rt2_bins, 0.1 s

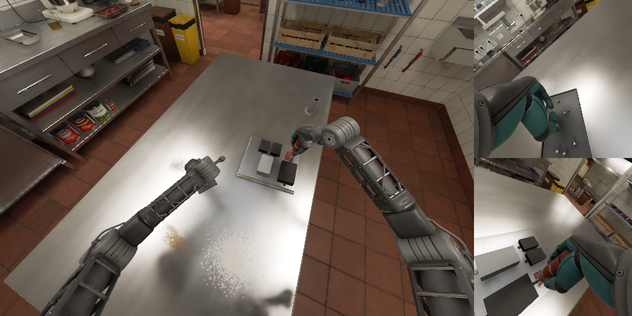R 619 -257 925, -5 1 -100, 98 20 -5, 27, tips 15 25 124, 24 66 125, 6 67 125, -10 43 56. L 561 181 793, 1 1 -100, -62 -79 -2, 2, tips 17 -35 106, 18 -59 108, 6 -43 74, -10 -40 66. Base. Head 0 58. Camera 228 0 1476, 52 0 -85, 0 -100 0

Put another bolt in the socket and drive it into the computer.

0 128 129 128 128 128 128 223 128 128 128 128 128 128 128 128 128 128 128 128 128 128 128 128 128 128 251 128 128 128 128 128 128 128 128 128 128 128 128 128 128 128 128 128
